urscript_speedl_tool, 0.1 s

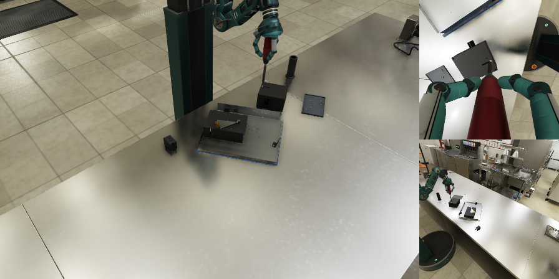R 238 695 1233, 0 100 -1, -29 1 96, 28, tips 0 -22 152, 21 12 151, -19 11 152. Base. Camera 932, 0 69 72, 100 0 0

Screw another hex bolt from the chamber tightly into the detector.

speedl(in_tool([0.000, 0.000, 0.000, 0.00, 0.00, 0.00]), a=5)
rq_move(232)
set_thumb([0.000, 0.010, -0.010])
set_index([0.000, 0.000, -0.010])
set_middle([0.000, 0.000, -0.010])
set_base([0.000, 0.000, 0.00])
